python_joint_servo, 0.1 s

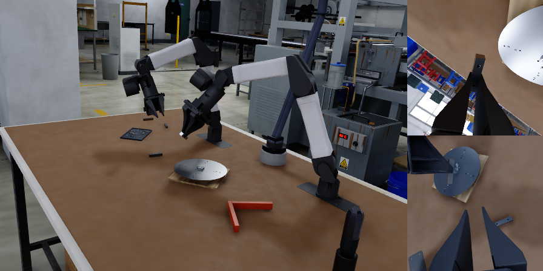R joints -19 11 103 82 44 88, 370 -244 167, 6 74 -67, 93 -29 -24, 20. L joints 61 23 83 42 122 76, 345 -107 127, 68 -14 -72, -25 88 -40, 10. Camera 1032 922 531, -57 -76 -31, -81 58 6
right.servo_j([-0.329, 0.191, 1.792, 1.427, 0.764, 1.536])
right.gripper.move(0.020)
left.servo_j([1.067, 0.407, 1.441, 0.741, 2.123, 1.325])
left.gripper.move(0.010)

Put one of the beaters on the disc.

right.servo_j([-0.450, 0.192, 1.791, 1.408, 0.862, 1.418])
left.servo_j([1.017, 0.459, 1.391, 0.915, 1.941, 1.396])
left.gripper.move(0.000)
